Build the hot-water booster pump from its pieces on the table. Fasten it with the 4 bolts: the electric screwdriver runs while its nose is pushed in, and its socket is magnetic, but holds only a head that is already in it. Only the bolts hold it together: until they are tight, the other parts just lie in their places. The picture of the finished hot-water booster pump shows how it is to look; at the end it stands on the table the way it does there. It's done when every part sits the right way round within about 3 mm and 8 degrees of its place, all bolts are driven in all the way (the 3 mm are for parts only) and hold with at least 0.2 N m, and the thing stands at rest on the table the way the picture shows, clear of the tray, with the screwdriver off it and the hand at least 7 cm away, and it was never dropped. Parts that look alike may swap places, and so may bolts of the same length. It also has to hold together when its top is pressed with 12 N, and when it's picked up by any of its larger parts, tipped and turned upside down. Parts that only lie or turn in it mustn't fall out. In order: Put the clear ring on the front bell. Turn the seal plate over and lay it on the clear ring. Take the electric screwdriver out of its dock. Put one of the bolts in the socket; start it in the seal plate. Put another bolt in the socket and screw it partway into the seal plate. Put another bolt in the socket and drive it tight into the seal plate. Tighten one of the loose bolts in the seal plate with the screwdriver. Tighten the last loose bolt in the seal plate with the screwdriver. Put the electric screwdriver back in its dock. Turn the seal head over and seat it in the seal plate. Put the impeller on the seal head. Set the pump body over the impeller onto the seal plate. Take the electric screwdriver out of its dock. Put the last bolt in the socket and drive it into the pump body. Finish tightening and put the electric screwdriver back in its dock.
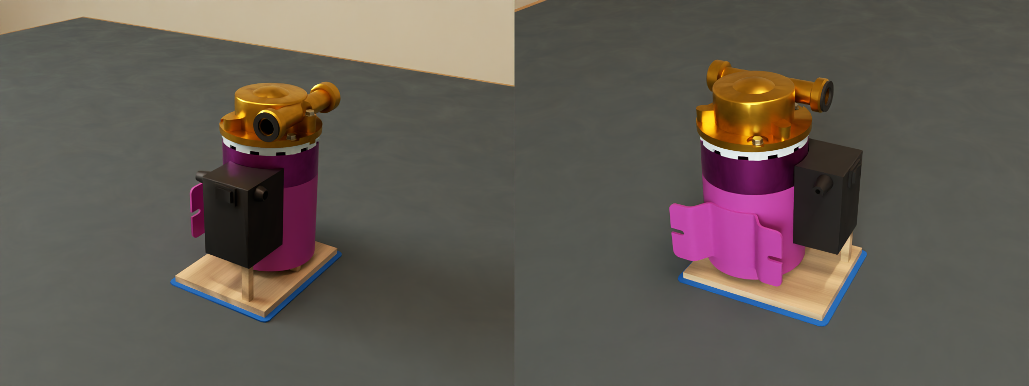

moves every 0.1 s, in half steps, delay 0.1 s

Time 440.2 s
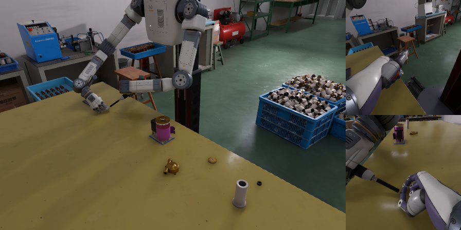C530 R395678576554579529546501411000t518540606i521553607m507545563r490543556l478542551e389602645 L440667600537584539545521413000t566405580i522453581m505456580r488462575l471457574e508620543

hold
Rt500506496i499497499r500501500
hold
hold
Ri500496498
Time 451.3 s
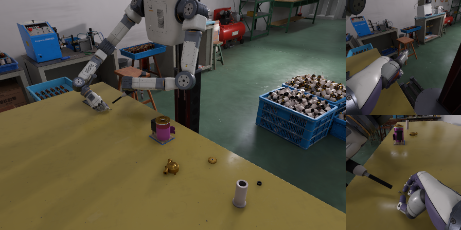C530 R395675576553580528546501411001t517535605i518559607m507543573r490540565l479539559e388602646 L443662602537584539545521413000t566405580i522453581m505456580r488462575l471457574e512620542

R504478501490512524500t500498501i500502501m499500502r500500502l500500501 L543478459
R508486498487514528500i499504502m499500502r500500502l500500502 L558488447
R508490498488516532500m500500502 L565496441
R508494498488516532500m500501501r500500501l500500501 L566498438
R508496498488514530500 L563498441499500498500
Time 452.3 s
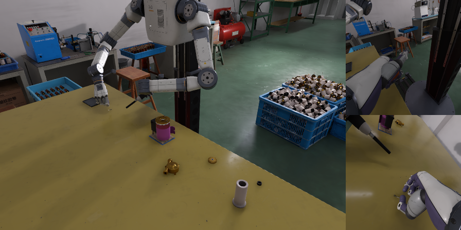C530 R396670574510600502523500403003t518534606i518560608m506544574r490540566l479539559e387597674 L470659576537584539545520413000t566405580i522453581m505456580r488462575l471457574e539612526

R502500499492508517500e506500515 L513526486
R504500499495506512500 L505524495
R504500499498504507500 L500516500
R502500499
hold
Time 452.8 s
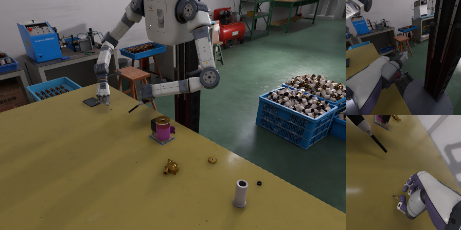C530 R396670574500600498518498402003t518534606i518560608m506544574r490540566l479539559e388597676 L472664575538584539545520413000t566405580i522453581m505456580r488462575l471457574e540612527

hold
hold
hold
L500500500
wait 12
R500502500
R499514502498500501500
R499526504
R499536504
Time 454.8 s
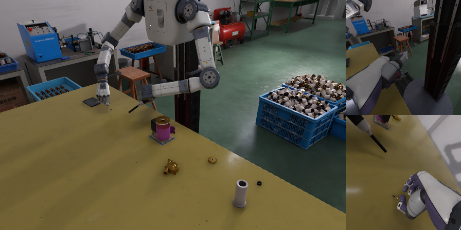C530 R396671574500600498519498402003t518534606i518560608m506544574r490540566l479539559e388598676 L472664575538584539545520413000t566405580i522453581m505456580r488462575l471457574e540612527

R499538502501500502500
R499534502
R499524502
R501512502
hold
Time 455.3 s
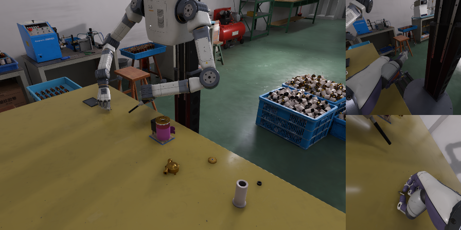C530 R396680575499600497519498402003t518534606i518560608m506544574r490540566l479539559e390600675 L472664575538584539545520413000t566405580i522453581m505456580r488462575l471457574e540612527

R500502500
hold
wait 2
R500502500
R500506500
R500508500
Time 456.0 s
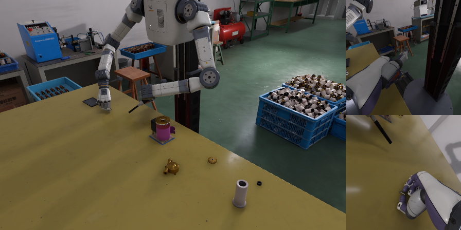C530 R396680575499600497519498402002t518534606i518560607m506544574r490540566l479539559e391601675 L472664575538584539545520413000t566405580i522453581m505456580r488462575l471457574e540612527

R501508502t500501500
Rt500503499i500498499m500500499r500500499l500500499
Rt501506498i501496498m500500497r500500497l500500497
R501506502i501495498l501500497
Rm500500497r500500497
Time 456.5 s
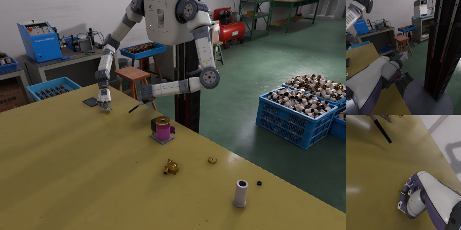C530 R396681575499600497519497402000t518537605i519558606m506544573r490540565l479539558e391601674 L472664575538584539545520413000t566405580i522453581m505456580r488462575l471457574e540612527

Rm500500497r500500497l501501498
R501506502t500501500m500500497l501500498
Rt500502500i500498501m500500497r500500497l500500498
Rm500500497r500500497l500500498
R501508502t500503500i500498501m500500497l500500498
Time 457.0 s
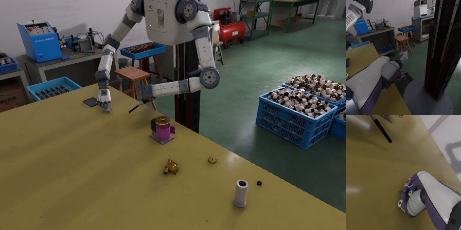C530 R396681574499600497519497402000t518540604i519555605m506544568r491540560l479539554e391601674 L472664575538584539545520413000t566405580i522453581m505456580r488462575l471457574e540612527

Ri500497500m500500497r500501497l500501498
R501508504t500504499m500500497l500501498
Rm500501498
R499506504m500501498r499501499l500501499
hold
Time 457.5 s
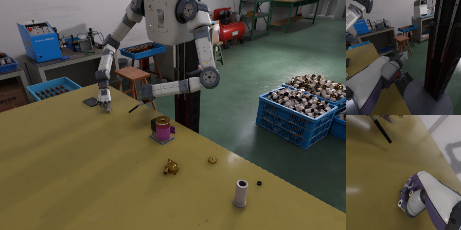C530 R396681574499600497519497402000t518540605i519554606m506544563r491541557l479541552e391601674 L472664575538584539545520413000t566405580i522453581m505456580r488462575l471457574e540612527

Rr499502499l500501499
R499508502500500500500
hold
hold
hold
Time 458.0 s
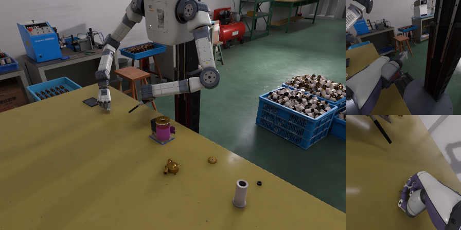C530 R396681574500600496519496402000t518540605i519554606m506545562r490543556l478542551e391601674 L472664575538584539545520413000t566405580i522453581m505456580r488462575l471457574e540612527

hold
Re511510503
R499504502
R499498502t500504498
R499494502i501496499
R500488500
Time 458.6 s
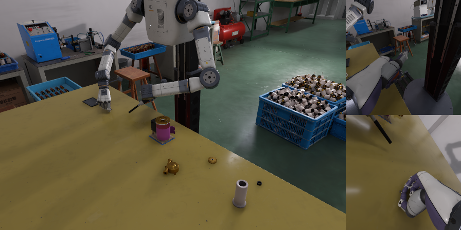C530 R396680575500600497519497402000t518541604i519555606m506545562r490543556l478542551e392602675 L472664575538584539545520413000t566405580i522453581m505456580r488462575l471457574e540612527

R500486500t501503499
R498484501t501504499
R498488501i500496498
Rt500505498
Ri501495497
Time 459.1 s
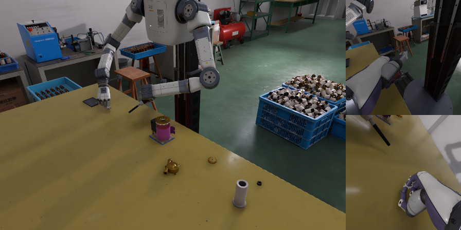C530 R396677575499600497519497402000t518541605i519554607m506545562r490543556l478542551e391601676 L472664575538584539545520413000t566405580i522453581m505456580r488462575l471457574e540612527

hold
hold
hold
R503496497501498498500
R511490489504496493500
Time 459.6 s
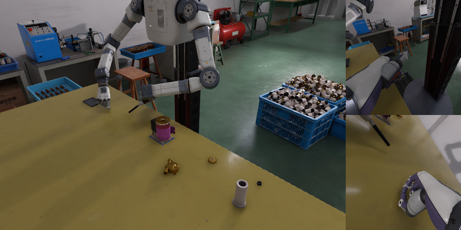C530 R396677575500600497519497402000t518542605i520554607m506545562r490543556l478542551e391601676 L472664575538584539545520413000t566405580i522453581m505456580r488462575l471457574e540612527

R521488478506494486500t501502499i500496498m500500501l500500501
R532490466509490479500m500500502r500500501
R538494458511486472500i500497498r500500502l501499502
R541498451512486470500m500499503r500499502
R541500451512486470500t501504498i501496497m500500502 L499498498
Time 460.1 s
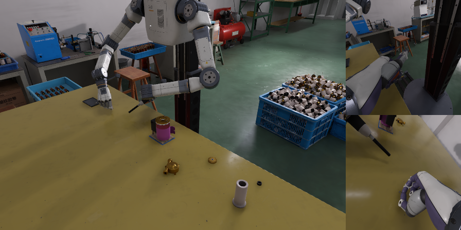C530 R403675567516599505527500404000t518541605i519554607m506545564r490542557l478541552e389602663 L472664575538584539545520413000t566405580i522453581m505456580r488462575l471457574e540612527

R540498450512486470500i501495497m500500501
R540496450512486470500t500505498m500501499r500501499l500501499
R540496450512486470500m500500498r500501498
R541496451512486470500
R537498454511486472500m500500498l500500499
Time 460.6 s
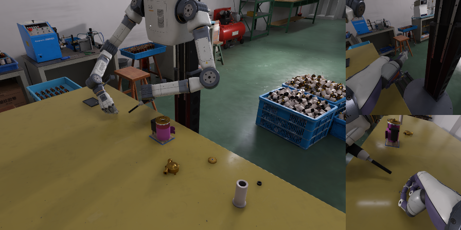C530 R413675556539591517537502407000t518542605i519554607m506545565r490542557l478542552e392605646 L472664574538584539545520413000t566405580i522453581m505456580r488462575l471457574e540612527

R533502460510488476500
R526512466507492481500i501494496r500501499
R516518477505494486500
R510524491
R504520499
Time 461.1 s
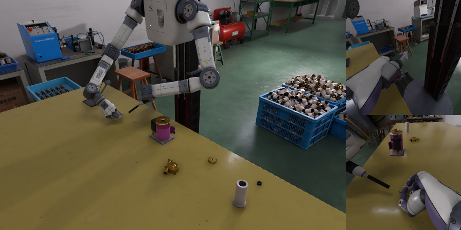C530 R421676547554580528546500411000t518542606i519554607m506545563r490543556l478542551e400606626 L472664574538584539545520413000t566405580i522453581m505456580r488462575l471457574e540612527

hold
hold
hold
hold
hold
hold
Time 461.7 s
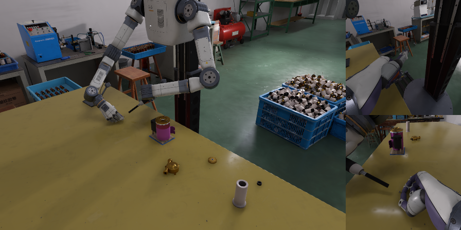C530 R422678547554579529547500412000t518542606i519554607m506545563r490543556l478542551e401606624 L472664574538584539545520413000t566405580i522453581m505456580r488462575l471457574e540612527

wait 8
Rt501504498 L495502497
L483512490
L473518487
L473518487499502502500
L481512491
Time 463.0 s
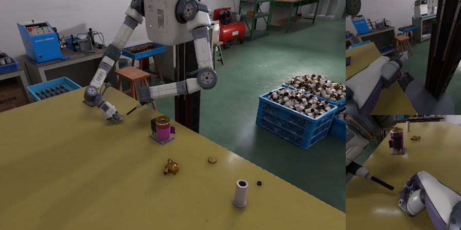C530 R422678547554579529547500412000t518542606i519554607m506545563r490543556l478542551e401606624 L469667573538584539545520413000t566405580i522453581m505456580r488462575l471457574e537613527

L491506496
hold
hold
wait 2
L498498499
L496496495
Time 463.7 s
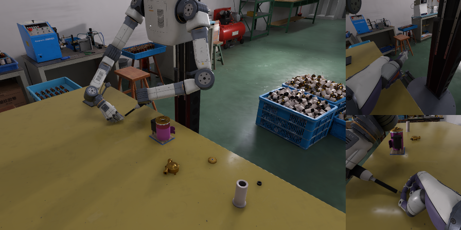C530 R422678547554579529547500412000t518542606i519554607m506545563r490543556l478542551e401606624 L467668572538584539544520413000t566405580i522453581m505456580r488462575l471457574e534614528

L496498495
L496500495
L495500497
L493500498
L495502497
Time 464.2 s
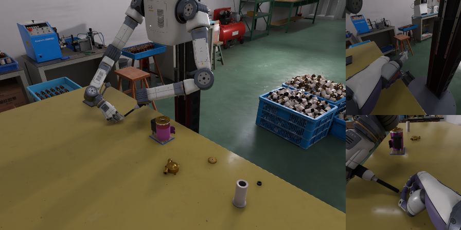C530 R422678547554579529547500412000t518542606i519554607m506545563r490543556l478542551e401606624 L466668571538584539544520413000t566405580i522453581m505456580r488462575l471457574e533614527

L495502497
Rt500504498
hold
L498500499
hold
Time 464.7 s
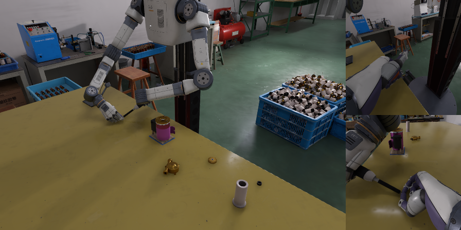C530 R422678547554579529547500412000t518541606i519554607m506545563r490543556l478542551e401606624 L465669570538584539544520413000t566405580i522453581m505456580r488462575l471457574e533614527

L496500499
hold
L497500497
hold
hold
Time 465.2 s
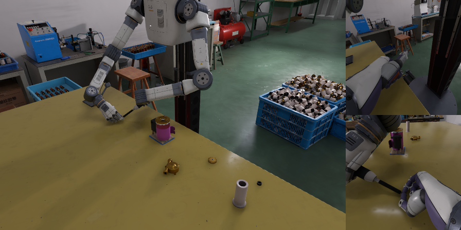C530 R422678547554579529547500411000t517541606i519554607m506545563r490543556l478542551e401606624 L465669570538584539544520413000t566405580i522453581m505456580r488462575l471457574e532614527

L497500497
hold
L496500499
L496498499
Rt502504498 L494498500
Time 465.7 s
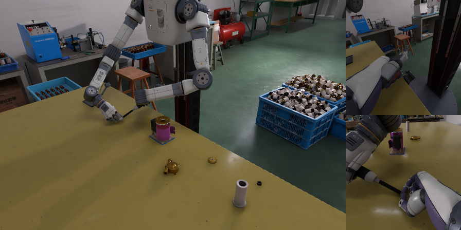C530 R421678547554579529546500411000t517541606i519554607m506545563r490543556l478542551e401606623 L464669570537584538544520413000t566405580i522453581m505456580r488462575l471457574e532614528

hold
L496500499
hold
L497500497
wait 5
Le497512518
